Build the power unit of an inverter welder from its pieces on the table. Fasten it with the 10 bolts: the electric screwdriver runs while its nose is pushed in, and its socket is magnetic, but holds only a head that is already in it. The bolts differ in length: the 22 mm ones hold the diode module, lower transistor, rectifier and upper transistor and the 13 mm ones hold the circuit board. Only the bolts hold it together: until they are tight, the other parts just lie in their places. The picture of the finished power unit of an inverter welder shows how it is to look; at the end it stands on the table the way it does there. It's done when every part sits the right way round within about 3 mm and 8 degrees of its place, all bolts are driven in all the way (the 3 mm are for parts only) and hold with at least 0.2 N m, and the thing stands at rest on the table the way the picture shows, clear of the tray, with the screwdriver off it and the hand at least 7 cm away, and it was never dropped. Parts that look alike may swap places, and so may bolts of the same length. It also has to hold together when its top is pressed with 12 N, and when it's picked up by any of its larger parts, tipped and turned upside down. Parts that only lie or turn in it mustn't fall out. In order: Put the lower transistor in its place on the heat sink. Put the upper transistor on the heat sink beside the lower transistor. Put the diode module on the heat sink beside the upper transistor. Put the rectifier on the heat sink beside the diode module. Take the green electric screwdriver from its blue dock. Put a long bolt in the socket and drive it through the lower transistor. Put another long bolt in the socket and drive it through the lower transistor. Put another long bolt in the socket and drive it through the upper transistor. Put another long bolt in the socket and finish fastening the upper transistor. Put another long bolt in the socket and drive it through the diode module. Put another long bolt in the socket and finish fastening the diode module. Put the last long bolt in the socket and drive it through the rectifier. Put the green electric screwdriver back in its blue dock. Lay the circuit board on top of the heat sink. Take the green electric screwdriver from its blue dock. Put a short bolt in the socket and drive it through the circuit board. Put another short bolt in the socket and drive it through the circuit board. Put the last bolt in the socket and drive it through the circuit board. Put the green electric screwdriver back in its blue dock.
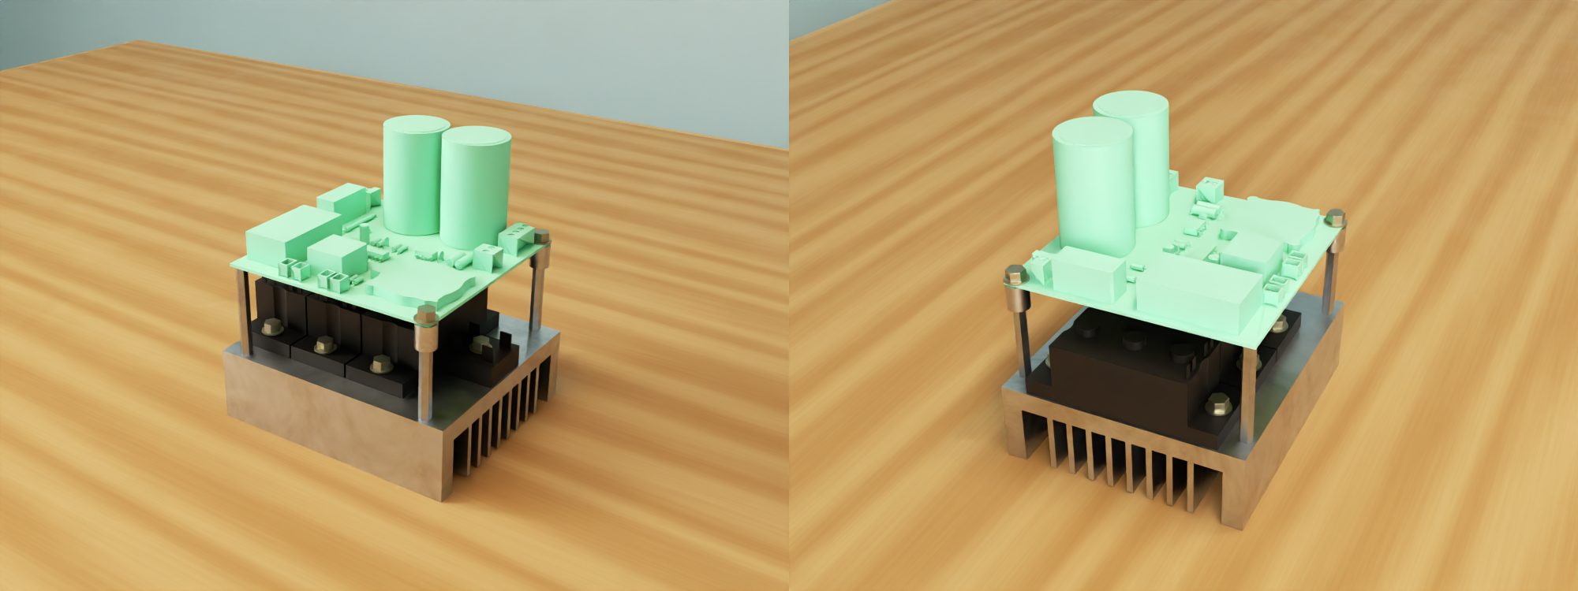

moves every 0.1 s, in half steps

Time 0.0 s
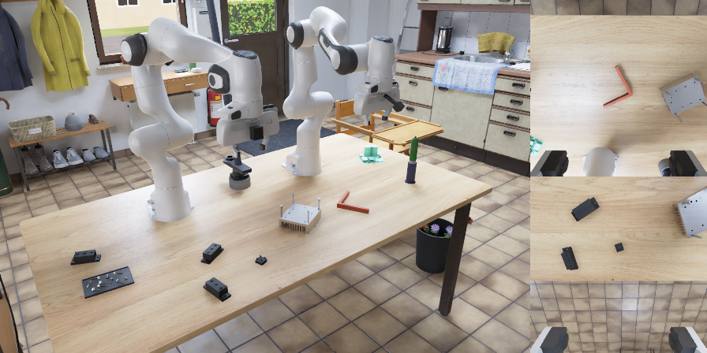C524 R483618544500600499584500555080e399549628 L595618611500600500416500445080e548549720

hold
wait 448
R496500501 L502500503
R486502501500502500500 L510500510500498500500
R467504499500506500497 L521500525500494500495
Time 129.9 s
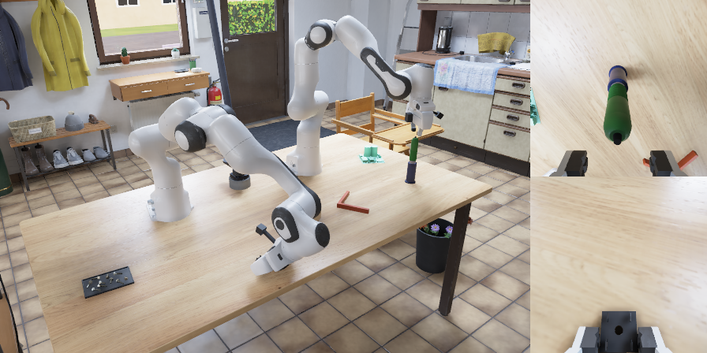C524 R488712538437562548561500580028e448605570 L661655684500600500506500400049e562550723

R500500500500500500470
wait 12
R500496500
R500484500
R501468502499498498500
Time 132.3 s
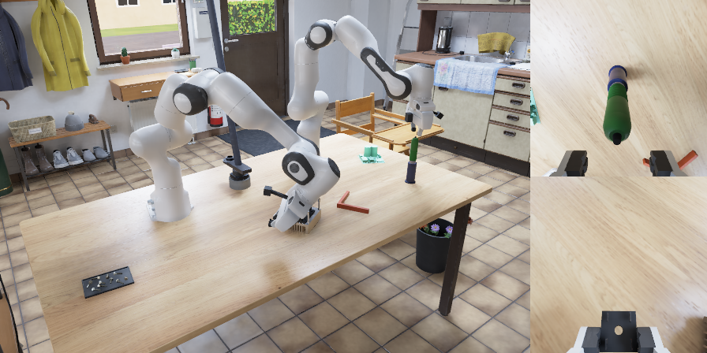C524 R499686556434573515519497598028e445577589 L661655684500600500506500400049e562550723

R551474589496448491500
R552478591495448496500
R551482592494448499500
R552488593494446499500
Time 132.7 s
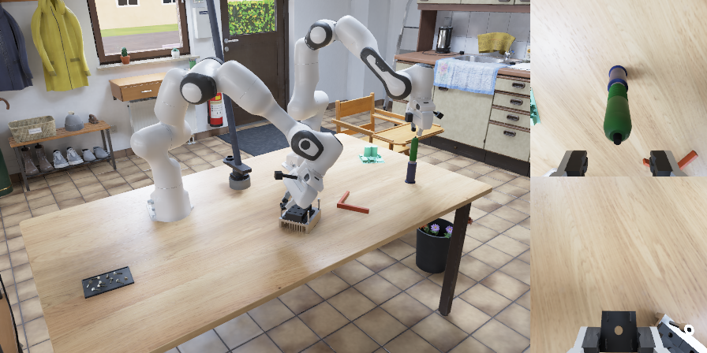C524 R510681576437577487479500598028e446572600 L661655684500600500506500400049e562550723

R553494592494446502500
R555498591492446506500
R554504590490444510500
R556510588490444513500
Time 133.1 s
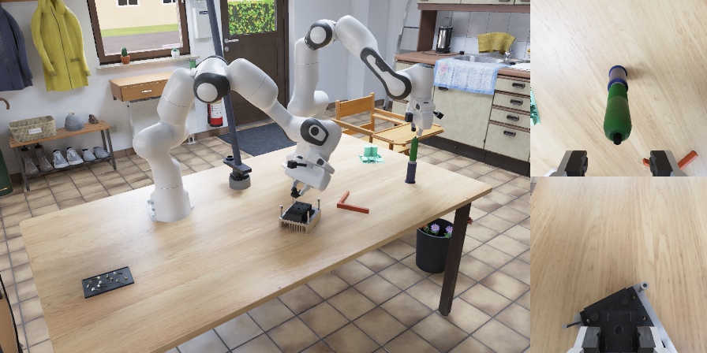C524 R522680595447574459441503581028e452574610 L661655684500600500506500400049e562550723

R554526587486444515500
R546540573486450515500
R526554545490462513500
R510554517493476508500
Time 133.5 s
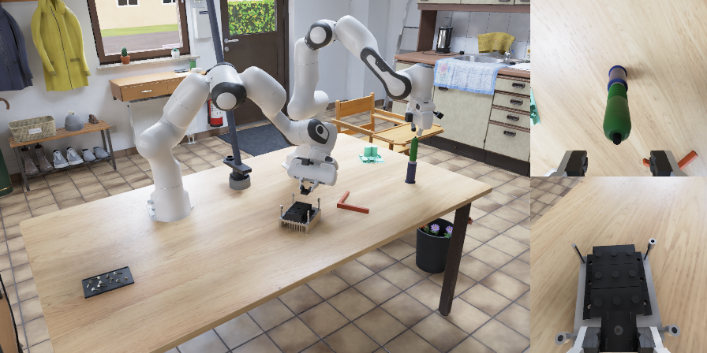C524 R532687613461563433413500550028e462583618 L661655684500600500506500400049e562550723

R501540502 L500500500
R500524500500498500500
hold
L500500500
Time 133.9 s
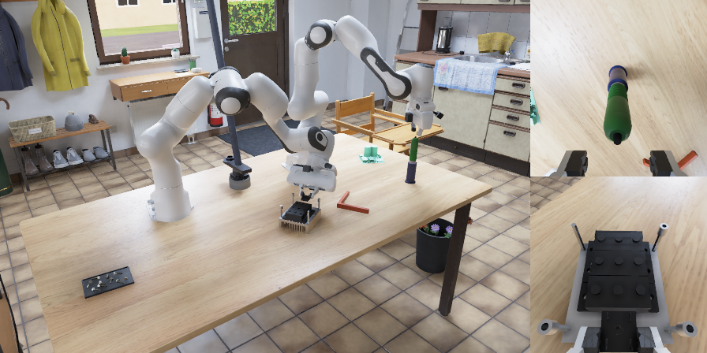C524 R533694614464562430411499546028e464586619 L661655684500600500506500400049e562550723

R499498498500500500500
R499500498
hold
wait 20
R500508500
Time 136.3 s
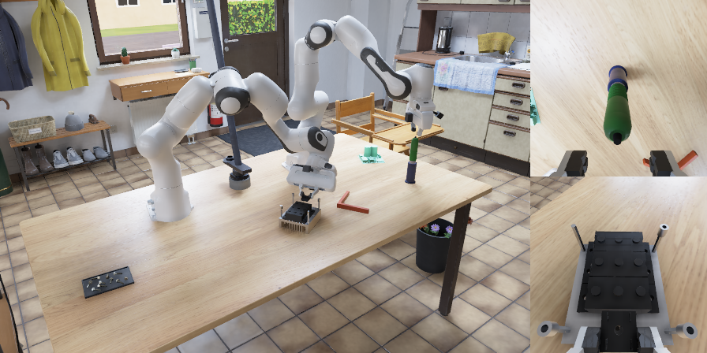C524 R533693614463562430411499546028e464586619 L661655684500600500506500400049e562550723

R502516499502500499500
R500524497
R500524497
R499522498
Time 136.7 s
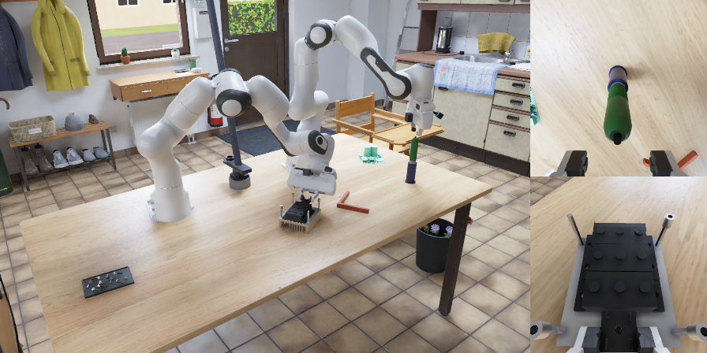C524 R533698613464562431411499546028e466588618 L661655684500600500506500400049e562550723

R499516498
R499512498
R497510500
R497508500
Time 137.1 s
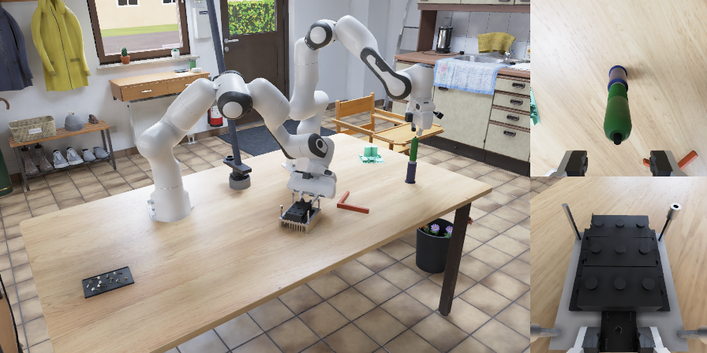C524 R532701613464562431411500546028e466590618 L661655684500600500506500400049e562550723

R500506500
R500504500
R501504502
R500504500
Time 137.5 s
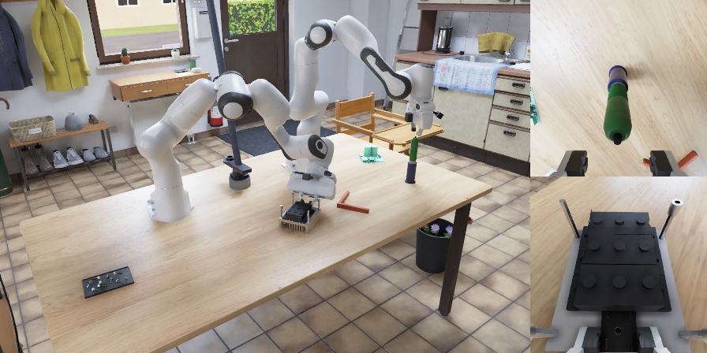C524 R532702613464562431411500546028e467590618 L661655684500600500506500400049e562550723

R500504500
hold
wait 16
R500504500502500499505
hold
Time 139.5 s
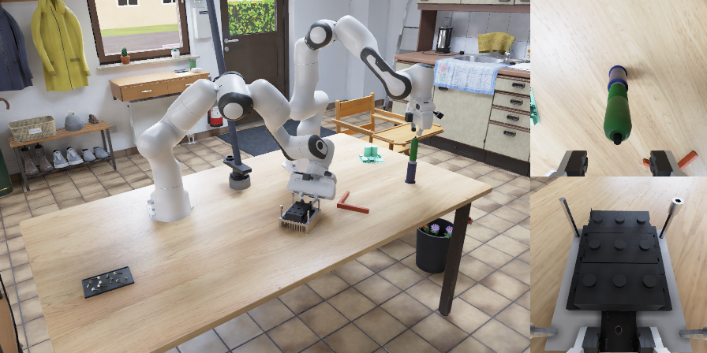C524 R532702613464562431411499546028e467590618 L661655684500600500506500400049e562550723

R500504500502500499515
hold
R500500500500500500486
R500498500
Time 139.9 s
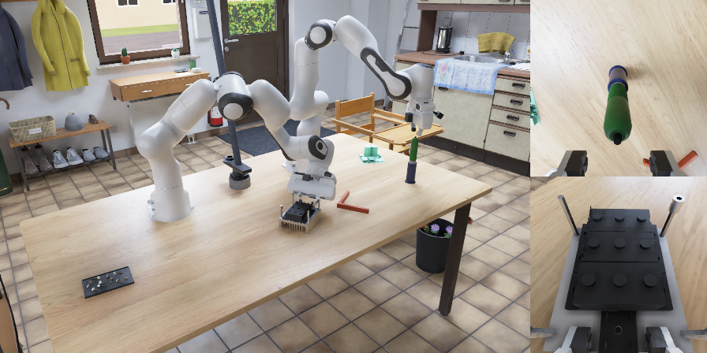C524 R532702613464562431411499546036e467591618 L661655684500600500506500400049e562550723

hold
hold
R500500500500500500509
hold
hold
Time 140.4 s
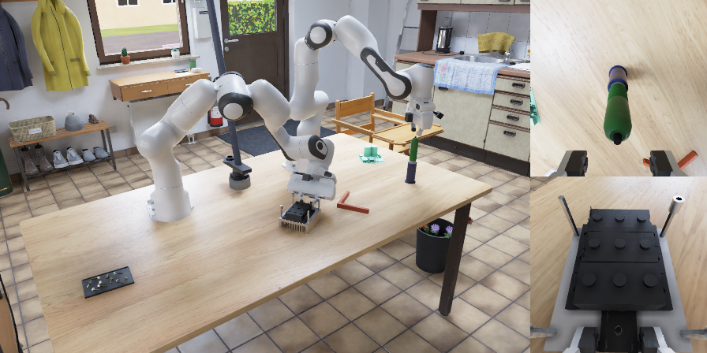C524 R532702613464562431411499546037e467590618 L661655684500600500506500400049e562550723

hold
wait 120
L500508500
L500520500
L498534501
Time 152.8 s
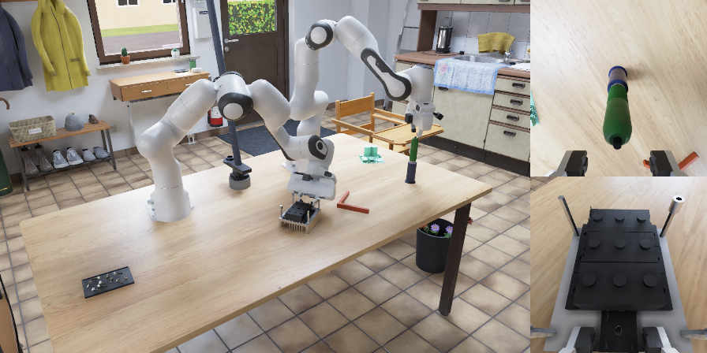C524 R532702613464562431411499546037e467590618 L661657684500600500506500400049e562551722

L500542503
L501546502
L500544500
L499530498
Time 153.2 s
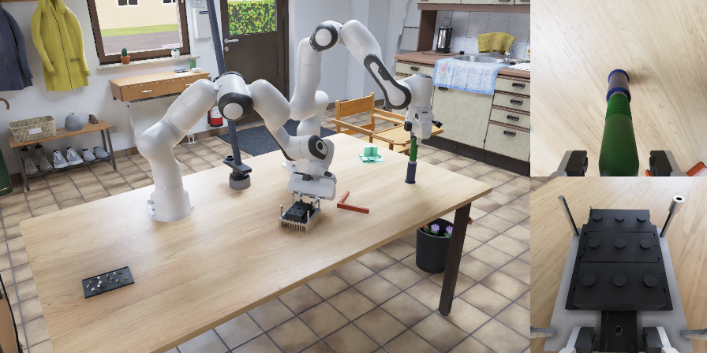C524 R532702613464562431411499546037e467590618 L661667684500600500506500400049e567552718

L499518498
L500510500
L500508500
L500504500
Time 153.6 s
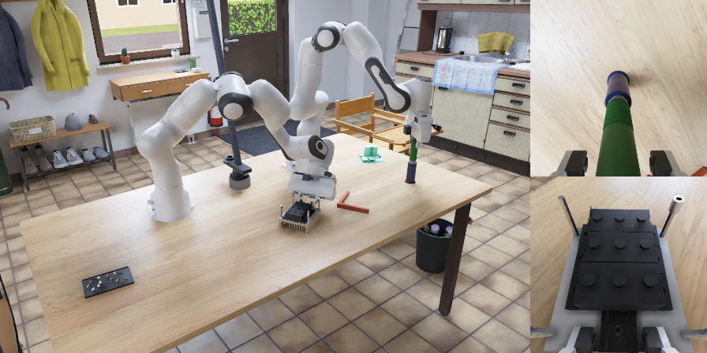C524 R532702613464562431411499546037e467590618 L661669684500600500506500400049e568553717

L500504500
L500504500
L500504500
hold
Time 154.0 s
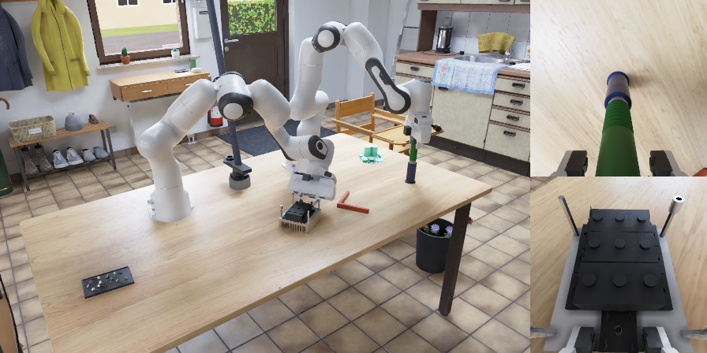C524 R532702613464562431411499546037e467590618 L661670684500600500506500400049e569553717

L500502500501500502460
L500502500501500502460
L500502500500500500460
L500502500500500500460
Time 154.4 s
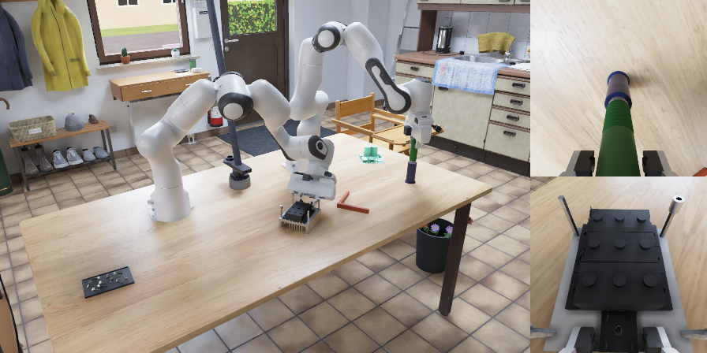C524 R532702613464562431411499546037e467590618 L661670684500600500506500400031e569553717

L500502500500500500469
L500504500
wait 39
R502496503 L500498500
R506490511 L500486500
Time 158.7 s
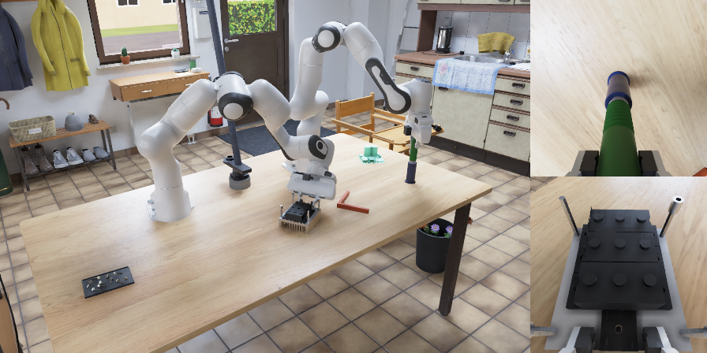C524 R533702613464562431411499546037e467590618 L661670684500600500506500400030e569553717

R511478522502500496503 L498468501
R517464527510502490500 L500450503
R517450512522506483495e467454472 L501442502
R508438477535508474500 L502442499
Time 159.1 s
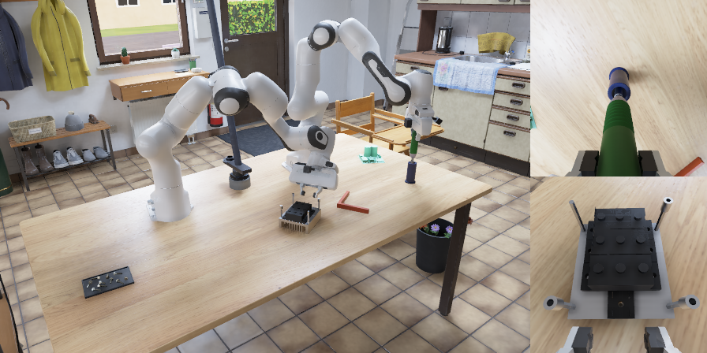C524 R536693617468573439412502548040e464585617 L661660684499600500506500400030e564551720

R496434444540510470489 L502442499
R482436426534512472500 L500444500
R471446417527512480500 L499444498
R463450410522512483500 L500444497
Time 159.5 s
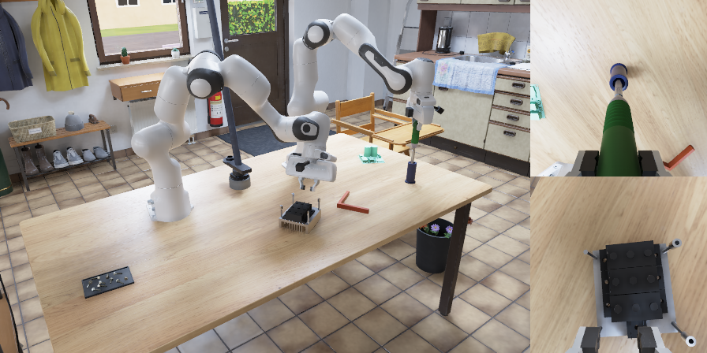C524 R532680601480589460417506555029e446569607 L660648684499600500506500400030e559550725

R457454408518512487497 L494442492500504500500
R453456410514512489507 L480434483500512500500
R449460411512512489500 L462432469500520500500
R447464412510512490500 L443436453500524500500
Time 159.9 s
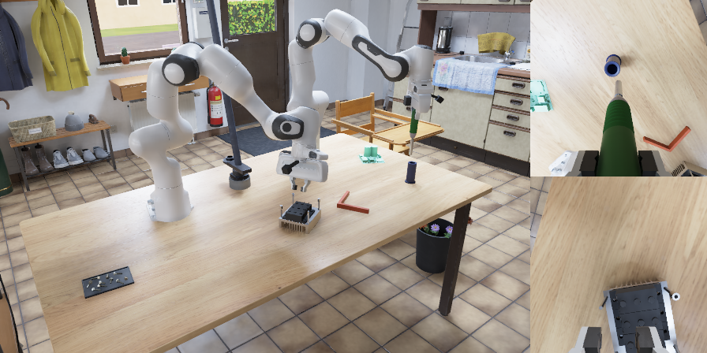C524 R522671582486594470422508563026e430559607 L655635679500600500495500400030e552549729

R443466413510510493497 L430446442500524500500
R438466416510510493500 L424456437500522500500
R434468422507510492495 L420464435500522500500
R432474426505512494500 L417470435500522500500
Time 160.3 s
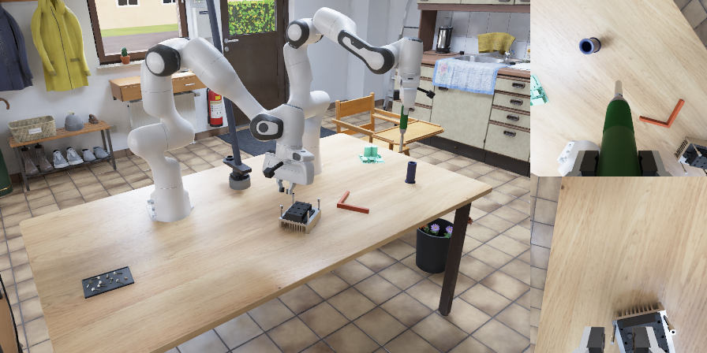C524 R510664567488596476427508568021e420554612 L640626667500600500480500402030e544549735

R429476428504512495500 L417472435498522501500
R426476430504510495500 L414474434500522503500
R423478433504510495500 L412474436500522503500
R417484435505510496500 L412474436500520500500
